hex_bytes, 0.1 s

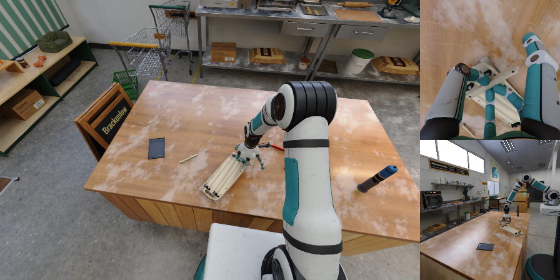R 194 846 527, 1 100 0, -70 1 -72, 11, tips 0 -14 133, 89 -29 145, 8 11 133, -8 11 133, -89 -29 145. Base. Camera 900, 0 78 62, 100 0 0

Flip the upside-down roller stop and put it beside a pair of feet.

7738318347E78007F6FFF800800800800800800800800800800800800800800800800800800
